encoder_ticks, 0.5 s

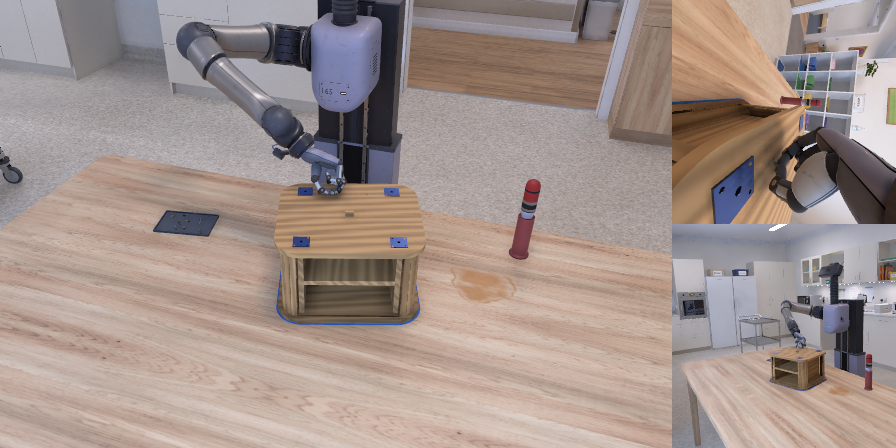R joints 109 31 58 110 131 16 89, 452 101 191, 52 35 -78, -55 84 0, 0, tips 14 34 90, 16 45 92, 6 37 53, -8 36 48. Torso joints 778. Base. Camera 1575 473 912, -79 -25 -56, -31 95 1
3287,2396,2712,3297,3540,2228,3060,0,14,34,90,16,45,92,6,37,53,-8,36,48,778,0,0,2048

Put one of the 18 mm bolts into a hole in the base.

3289,2415,2689,3338,3504,2153,3045,1,15,39,88,17,40,89,6,38,53,-8,36,47,778,0,0,2048
